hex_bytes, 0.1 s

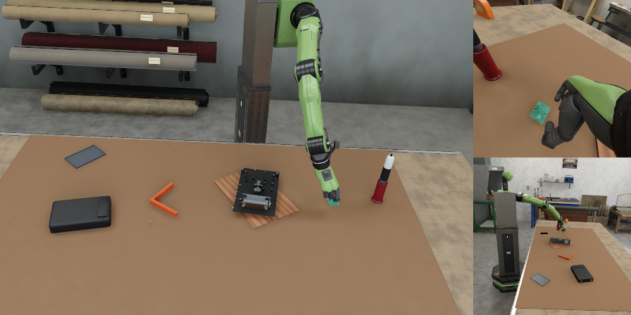R 420 1138 1305, 16 93 33, 33 27 -91, 30, tips 15 16 108, 16 79 108, 6 44 74, -10 40 66. Base. Camera 1953, 3 60 80, 100 -4 0

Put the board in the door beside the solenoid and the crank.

7F07FD8337CB7DB810AFA800800800800800800800800800800800800800800800
